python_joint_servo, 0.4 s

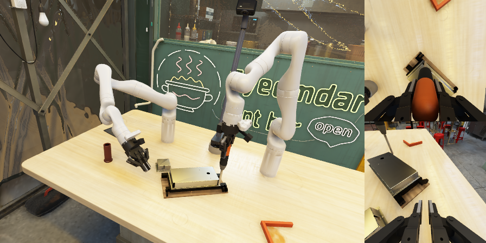R joints 119 -72 112 115 20 29 78, 491 -214 863, 13 79 -60, 99 -17 0, 12. L joints 48 13 17 106 -4 62 -111, 365 121 998, 0 0 -100, 99 -15 0, 35. Camera 1173 251 1484, -83 -36 -42, -43 90 8
right.servo_j([2.074, -1.250, 1.947, 2.015, 0.349, 0.500, 1.366])
right.gripper.move(0.012)
left.servo_j([0.844, 0.222, 0.303, 1.854, -0.075, 1.075, -1.931])
left.gripper.move(0.035)

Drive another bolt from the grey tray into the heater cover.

left.servo_j([0.848, 0.220, 0.301, 1.855, -0.075, 1.076, -1.937])
left.gripper.move(0.025)
